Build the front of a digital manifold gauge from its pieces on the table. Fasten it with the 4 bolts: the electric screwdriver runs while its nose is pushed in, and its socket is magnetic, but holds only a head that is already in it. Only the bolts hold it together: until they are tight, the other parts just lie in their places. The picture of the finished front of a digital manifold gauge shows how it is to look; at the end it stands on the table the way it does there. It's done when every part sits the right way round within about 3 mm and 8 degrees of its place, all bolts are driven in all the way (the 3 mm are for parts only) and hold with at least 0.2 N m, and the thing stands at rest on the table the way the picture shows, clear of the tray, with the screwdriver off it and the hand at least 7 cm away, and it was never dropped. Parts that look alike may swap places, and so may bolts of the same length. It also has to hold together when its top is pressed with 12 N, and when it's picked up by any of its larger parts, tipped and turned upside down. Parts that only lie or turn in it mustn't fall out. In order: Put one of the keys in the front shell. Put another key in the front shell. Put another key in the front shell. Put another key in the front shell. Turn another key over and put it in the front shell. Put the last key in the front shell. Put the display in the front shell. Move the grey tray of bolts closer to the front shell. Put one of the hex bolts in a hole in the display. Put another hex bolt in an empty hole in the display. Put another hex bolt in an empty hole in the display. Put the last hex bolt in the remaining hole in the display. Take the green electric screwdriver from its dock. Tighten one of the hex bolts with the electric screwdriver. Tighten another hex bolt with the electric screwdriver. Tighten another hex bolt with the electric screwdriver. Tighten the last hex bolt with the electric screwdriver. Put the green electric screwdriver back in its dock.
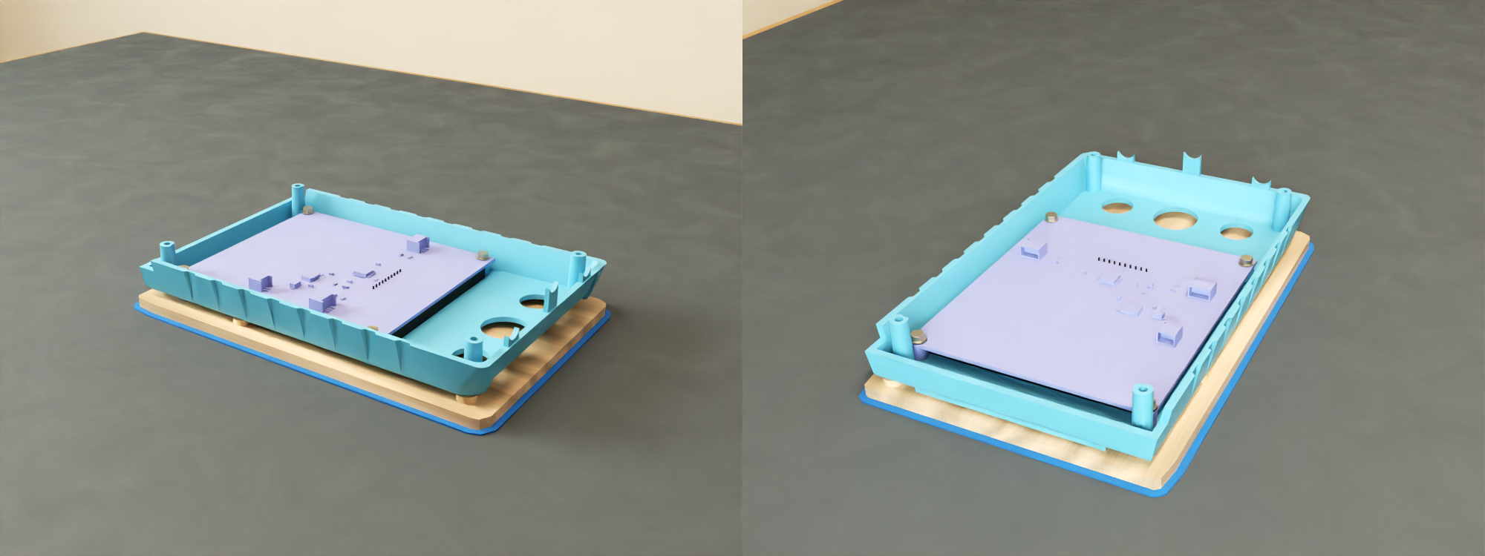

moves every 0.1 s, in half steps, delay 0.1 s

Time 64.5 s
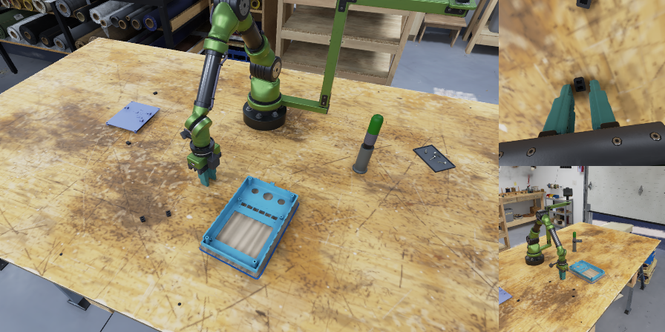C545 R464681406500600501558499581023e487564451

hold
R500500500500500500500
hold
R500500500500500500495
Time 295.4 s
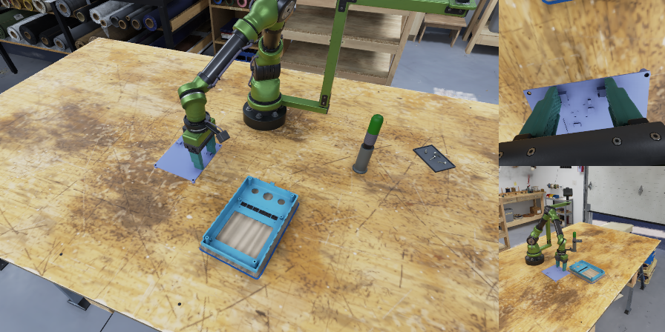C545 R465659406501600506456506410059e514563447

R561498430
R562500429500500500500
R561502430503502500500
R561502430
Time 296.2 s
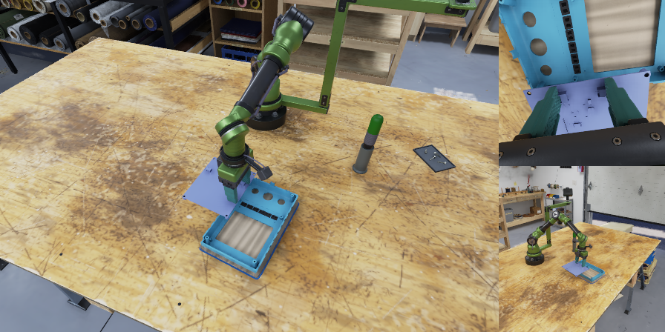C545 R491659375502600508454509412059e525574435

R557502428500502500500
R558500430
R556502434
R544508445500500500500
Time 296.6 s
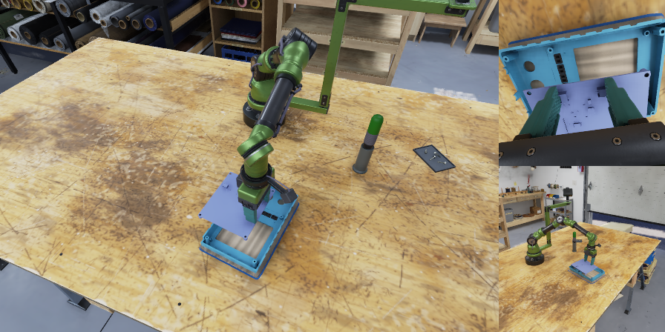C545 R504660360503600509453509412059e527583428

R528522465
R512532484
R503532495
R501528499
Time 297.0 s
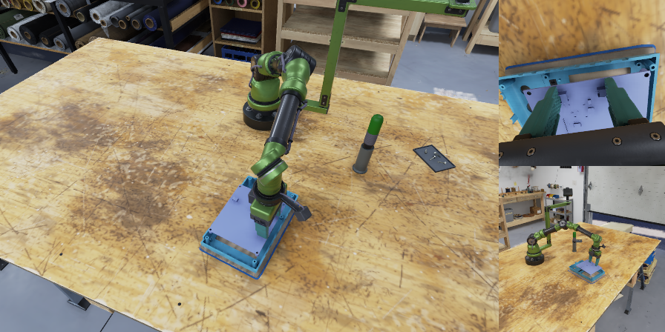C545 R509665354503600509453509412059e527592423

R500522500
R499516501501500501500
R499508501
hold
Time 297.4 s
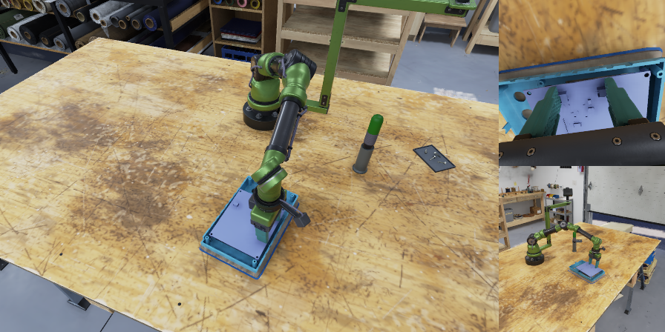C545 R509670354503600509453510412059e527594422

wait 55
R499500499
R497502497500500500500
R495502497
R493502495499500499500
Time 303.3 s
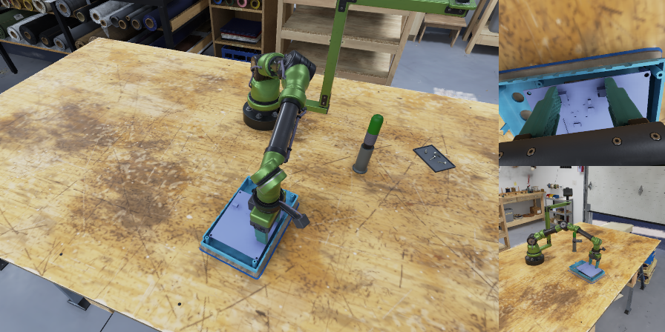C545 R509670353503600509453510412059e527594421

R496504496
R499504499
R499502501
R500502503
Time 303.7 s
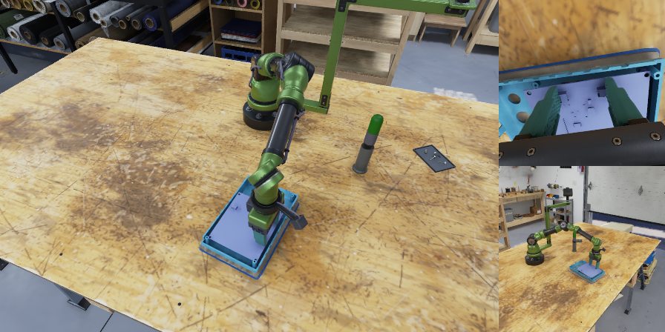C545 R508671353504600508453509412059e526595421

hold
R501502504
hold
R500502506
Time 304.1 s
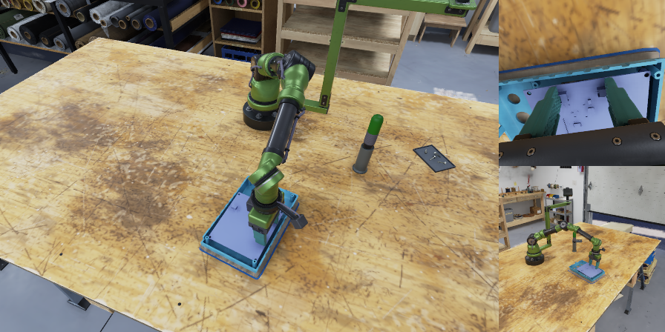C545 R508671353504600508453509412059e526594421

R499502501e507504499
R500502500499500501500
R501504499497500503500
R501504499497500503500
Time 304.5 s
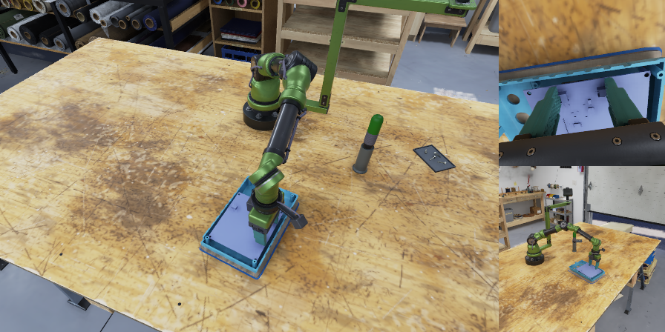C545 R508672353503600507453507412059e528594422

R500504500
hold
hold
hold
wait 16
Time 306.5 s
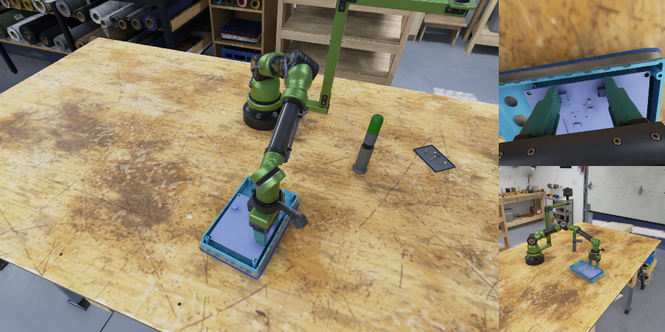C545 R508672353502600505453506412059e529594422

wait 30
R500498500503500500500
R500494500504500499500
R500492500507500499500
R500492497
R500494497503500500500
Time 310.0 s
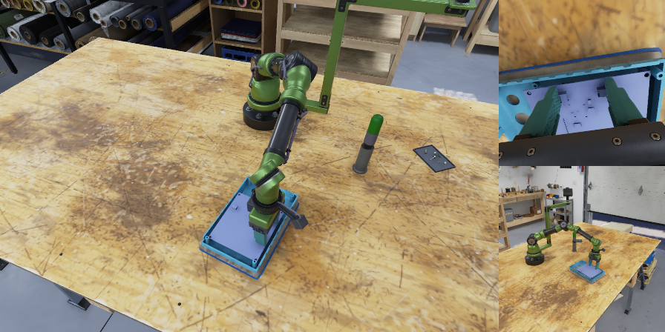C545 R508671353503600508453509412059e527595421

R499498499503500500500
R500500500
hold
R501500501
